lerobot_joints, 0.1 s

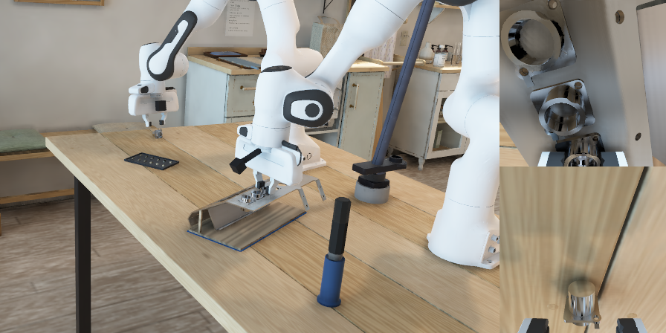R joints -76 27 17 127 -8 36 -154, 340 -791 55, -3 17 -99, -98 -18 0, 46. L joints 20 11 15 141 -5 28 -133, 450 75 124, -1 -1 -100, 13 -99 1, 24. Camera 1229 1119 595, -54 -78 -31, -83 55 8
{"right_j1.pos": -75.6, "right_j2.pos": 27.4, "right_j3.pos": 16.8, "right_j4.pos": 127.5, "right_j5.pos": -7.6, "right_j6.pos": 35.9, "right_j7.pos": -153.7, "right_grip.pos": 58, "left_j1.pos": 20.1, "left_j2.pos": 11.2, "left_j3.pos": 15.3, "left_j4.pos": 140.8, "left_j5.pos": -4.8, "left_j6.pos": 28.4, "left_j7.pos": -133.3, "left_grip.pos": 29}

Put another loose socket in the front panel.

{"right_j1.pos": -75.4, "right_j2.pos": 28.0, "right_j3.pos": 16.6, "right_j4.pos": 127.5, "right_j5.pos": -7.9, "right_j6.pos": 35.3, "right_j7.pos": -153.6, "right_grip.pos": 58, "left_j1.pos": 20.1, "left_j2.pos": 11.3, "left_j3.pos": 15.3, "left_j4.pos": 140.6, "left_j5.pos": -4.9, "left_j6.pos": 28.5, "left_j7.pos": -133.2, "left_grip.pos": 48}
